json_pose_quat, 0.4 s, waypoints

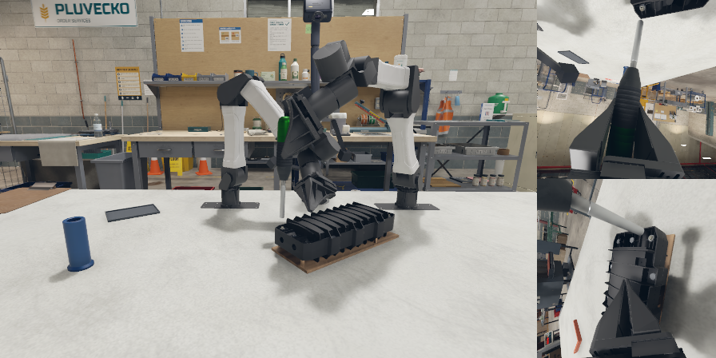R 354 -62 92, 78 13 -61, -39 -67 -63, 3. L 393 -124 228, 14 -83 -54, 99 15 2, 35. Camera 1019 -143 312, -97 -3 -22, -3 100 0
{"right": {"position": [0.354, -0.062, 0.092], "rotation": [0.229, -0.832, 0.337, -0.376], "gripper": 0.003}, "left": {"position": [0.393, -0.124, 0.228], "rotation": [0.368, 0.574, 0.665, -0.305], "gripper": 0.035}}

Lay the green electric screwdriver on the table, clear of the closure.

{"left": {"position": [0.393, -0.124, 0.229], "rotation": [0.370, 0.574, 0.664, -0.305], "gripper": 0.025}}
